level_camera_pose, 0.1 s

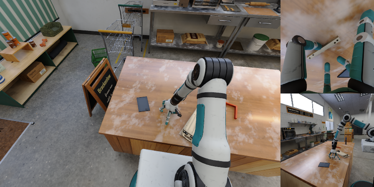R 217 886 519, -19 98 9, -88 -21 42, 59, tips 0 -37 138, 110 -36 132, 22 31 139, -22 30 139, -110 -36 132. Base. Camera 900, 0 78 62, 100 0 0
R554721380481598509412479542059t500500500i500500500m500500500r500500500l500500500 B500500500

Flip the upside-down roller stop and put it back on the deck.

R553722380481598509412479542060t500499502i503499497l497499496
